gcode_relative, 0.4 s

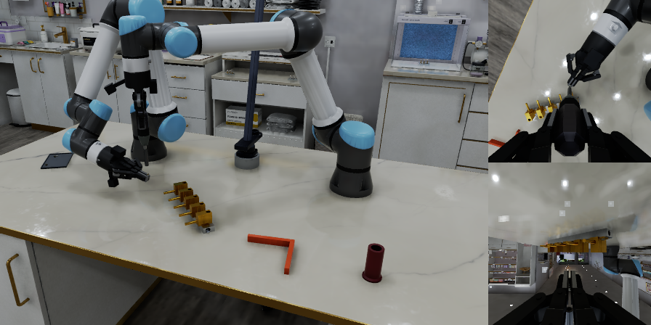R 420 -206 97, 0 95 -31, -100 0 0, 3. L 422 -184 290, 0 0 -100, -85 -53 0, 34. Camera 1453 545 674, -86 -33 -39, -36 93 1

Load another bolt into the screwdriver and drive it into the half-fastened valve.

T1 G91 G1 X0.0 Y0.0 Z0.0 A0.0 B0.0 C0.0 S0.0
T2 G91 G1 X-1.0 Y-0.7 Z-13.2 A0.0 B0.0 C0.0 S0.0
